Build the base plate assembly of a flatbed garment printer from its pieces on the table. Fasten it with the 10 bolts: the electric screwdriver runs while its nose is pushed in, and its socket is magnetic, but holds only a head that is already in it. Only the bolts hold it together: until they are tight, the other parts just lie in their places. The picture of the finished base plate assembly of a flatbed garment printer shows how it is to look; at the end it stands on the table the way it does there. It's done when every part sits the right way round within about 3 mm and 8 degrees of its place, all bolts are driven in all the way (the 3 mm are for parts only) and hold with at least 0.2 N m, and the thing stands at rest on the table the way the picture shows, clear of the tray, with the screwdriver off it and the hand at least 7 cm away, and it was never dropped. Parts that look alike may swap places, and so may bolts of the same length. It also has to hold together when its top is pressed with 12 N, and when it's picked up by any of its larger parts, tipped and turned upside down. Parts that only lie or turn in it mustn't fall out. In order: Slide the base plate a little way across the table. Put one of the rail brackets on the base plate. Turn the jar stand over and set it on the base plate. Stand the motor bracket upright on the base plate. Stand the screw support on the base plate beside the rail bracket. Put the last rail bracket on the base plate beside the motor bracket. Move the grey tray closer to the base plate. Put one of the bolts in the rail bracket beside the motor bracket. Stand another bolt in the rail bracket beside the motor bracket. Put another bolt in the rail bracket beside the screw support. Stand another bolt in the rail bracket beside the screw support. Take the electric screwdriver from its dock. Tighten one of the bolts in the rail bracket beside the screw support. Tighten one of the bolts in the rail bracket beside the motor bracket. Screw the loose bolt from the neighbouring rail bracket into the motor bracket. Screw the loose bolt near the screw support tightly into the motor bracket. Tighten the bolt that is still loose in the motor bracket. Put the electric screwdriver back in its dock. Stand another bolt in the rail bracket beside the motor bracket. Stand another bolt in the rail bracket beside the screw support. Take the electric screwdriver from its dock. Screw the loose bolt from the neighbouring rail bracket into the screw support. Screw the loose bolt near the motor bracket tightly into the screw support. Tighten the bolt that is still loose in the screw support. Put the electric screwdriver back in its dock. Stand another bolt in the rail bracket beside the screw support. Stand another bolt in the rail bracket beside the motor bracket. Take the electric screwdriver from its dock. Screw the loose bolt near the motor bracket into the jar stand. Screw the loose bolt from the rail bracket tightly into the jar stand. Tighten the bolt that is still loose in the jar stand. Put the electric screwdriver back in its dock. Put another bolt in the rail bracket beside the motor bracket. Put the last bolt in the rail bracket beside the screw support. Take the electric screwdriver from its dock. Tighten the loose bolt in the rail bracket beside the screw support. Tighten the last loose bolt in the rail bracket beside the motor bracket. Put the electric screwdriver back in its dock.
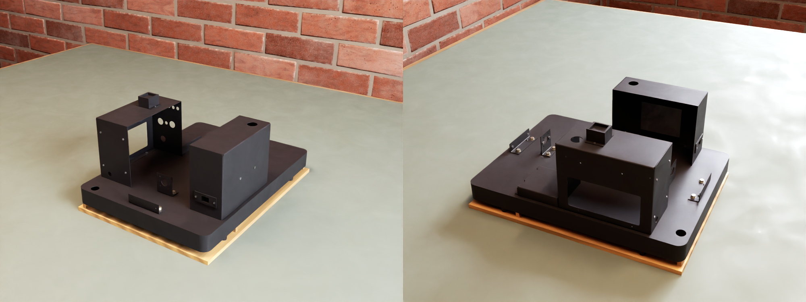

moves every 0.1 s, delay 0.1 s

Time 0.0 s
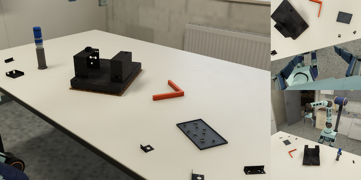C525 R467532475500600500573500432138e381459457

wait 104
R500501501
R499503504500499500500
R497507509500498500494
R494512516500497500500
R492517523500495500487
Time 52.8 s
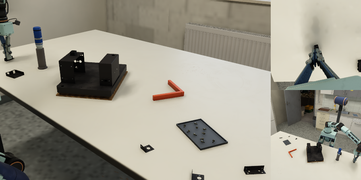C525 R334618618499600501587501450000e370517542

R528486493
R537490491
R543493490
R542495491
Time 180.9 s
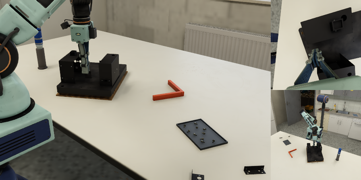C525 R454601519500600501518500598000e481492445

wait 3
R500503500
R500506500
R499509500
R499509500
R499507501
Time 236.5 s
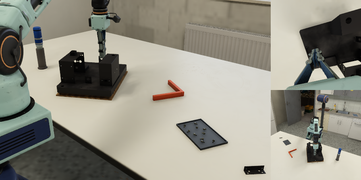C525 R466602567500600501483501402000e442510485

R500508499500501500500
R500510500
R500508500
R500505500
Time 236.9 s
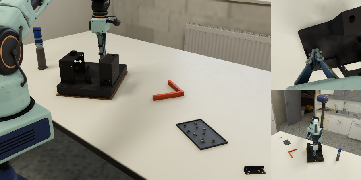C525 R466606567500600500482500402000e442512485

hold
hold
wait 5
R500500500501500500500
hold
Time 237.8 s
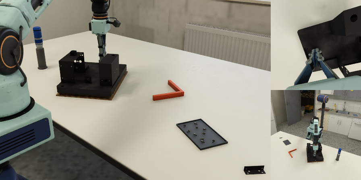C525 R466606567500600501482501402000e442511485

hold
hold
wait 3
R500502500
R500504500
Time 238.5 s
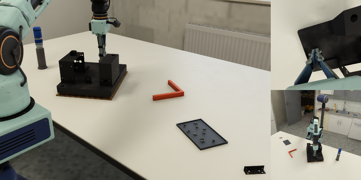C525 R466607567500600501482501402000e442511485

R500504500
hold
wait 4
R500502500500500500514
hold
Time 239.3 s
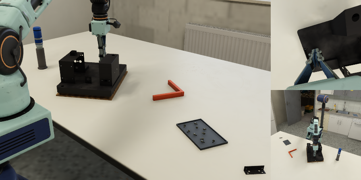C525 R466607567500600502482502402000e442511485

R500501500500500500507
hold
hold
hold
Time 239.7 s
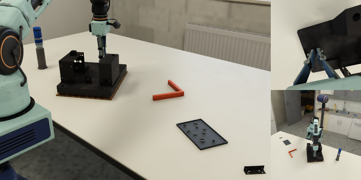C525 R466607567500600502482502402008e442511485

hold
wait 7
R500498500
R500497500
hold
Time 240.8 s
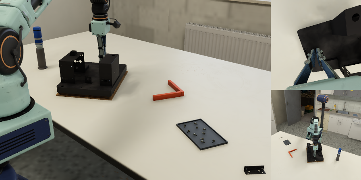C525 R466607567500600502482502402008e442511485

R500499500
hold
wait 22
R500497499499500500500
R501493499
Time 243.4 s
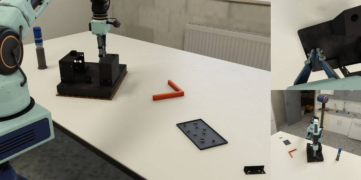C525 R466606567500600501482501402007e442511485

R503486495
R507478489
R512471482500499500500
R516469476
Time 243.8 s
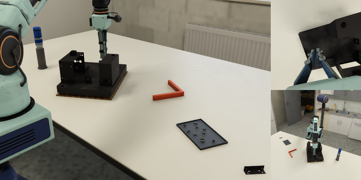C525 R469597562500600501482501402007e442503481

R520471470499499501500
R523477467499498501500
R525484464
R527490461499499500500
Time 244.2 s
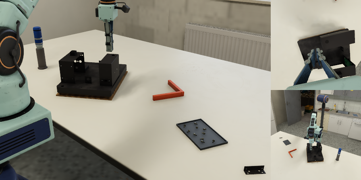C525 R480586546500600501485501401007e445490471

R529496459499498500500
R529500459
R529502458499498500500
R528502459499498500505
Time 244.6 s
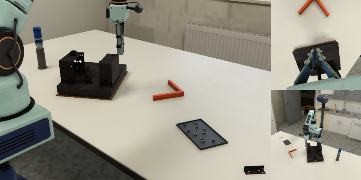C525 R491586530500600501487501401007e450482461

R529504459
R529506458500499500500
R528507458500498500497
R529507458
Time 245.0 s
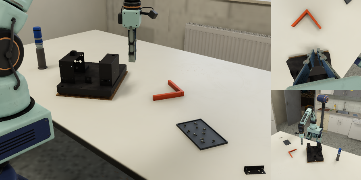C525 R506589509500600501490501401010e454477452

R528507459499498499500
R527508458
R528507459500498500500
R530507459
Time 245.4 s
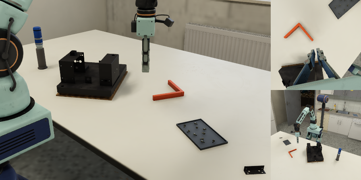C525 R517592493500600501492501400010e460475445

R529507459499499500500
R527507459499498500504
R526507459
R525508460500498499500
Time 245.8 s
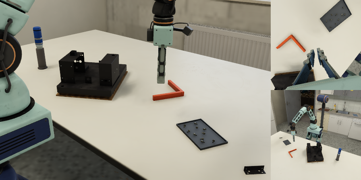C525 R529595475500600500495500400014e466476439

R525508460
R526507459500498500500
R528506459
R529506459499499500503
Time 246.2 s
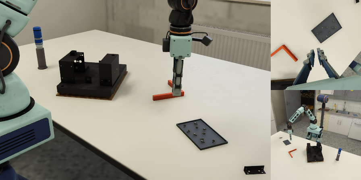C525 R541598457500600501497501400014e473478432

R529506459499498499503
R529507459500498499503
R529508459500499500496
R529509459500499500496
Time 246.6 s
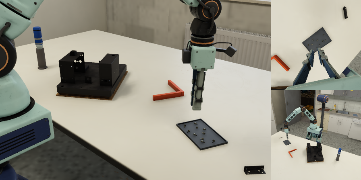C525 R554601439500600500500500400017e482483426

R529508460500498499500
R528507459500498499500
R529507460
R528506461499498500500
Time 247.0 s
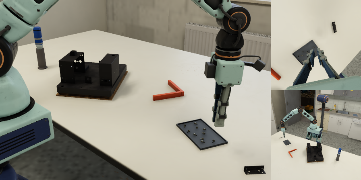C525 R568605419500600500503500400014e491490418

R528507460
R529508458500498499500
R526507462
R521505468500499499500
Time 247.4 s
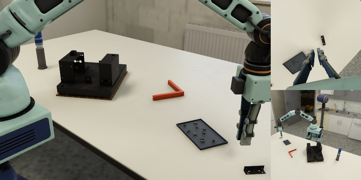C525 R579607403500600500505500400014e500500409

R514504478
R509502487
R505501494
R502500498
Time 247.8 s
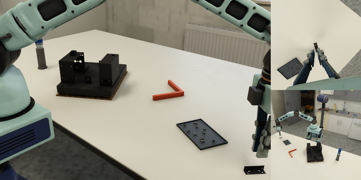C525 R583609397500600500506500400014e503505405

hold
hold
hold
hold
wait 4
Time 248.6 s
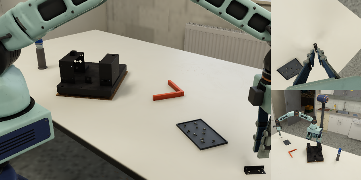C525 R583609396500600500506500400014e503505405

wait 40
R500502501500499500500
R499505501
R498510502
R497516503
R497518503500499500500
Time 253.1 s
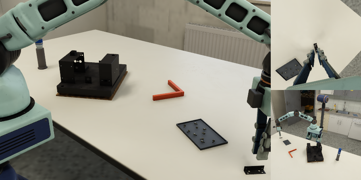C525 R582613397500600500507500400014e503506406

R498514502
R498509501
hold
R500501500
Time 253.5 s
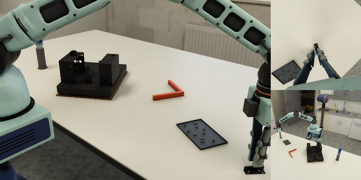C525 R582617398500600500507500400014e504507406

hold
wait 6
R500502500
R500505500
R500508500
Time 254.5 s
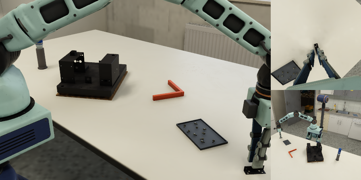C525 R582618398500600500507500400014e504508406

R500510500
R500510500
R501508500
R501505500
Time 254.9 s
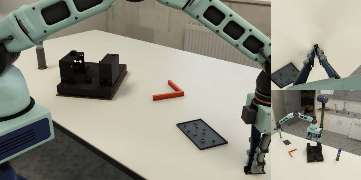C525 R582622398500600500507500400014e505510406

hold
hold
hold
hold
hold
R500500500
hold
hold
R500500500500500500486
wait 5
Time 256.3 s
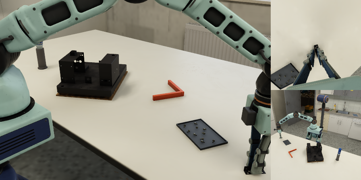C525 R582622398500600500507500400011e505510406

hold
hold
hold
hold
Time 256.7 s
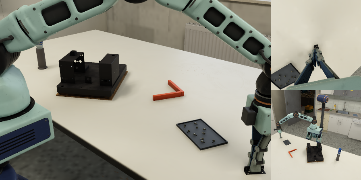C525 R582622398500600500507500400000e505510406

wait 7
R500499500
R500495500
R499491501
R496486504
R492483509
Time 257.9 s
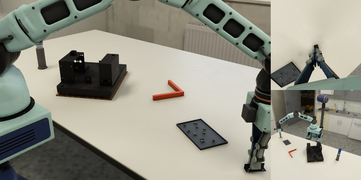C525 R581619399500600500507500400000e504507406

R483484517
R475488525
R468492531
R464495534
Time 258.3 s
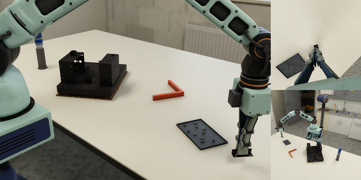C525 R569613411501600500507500400000e497496412

R463496535
R462496536
R462496535
R461498536
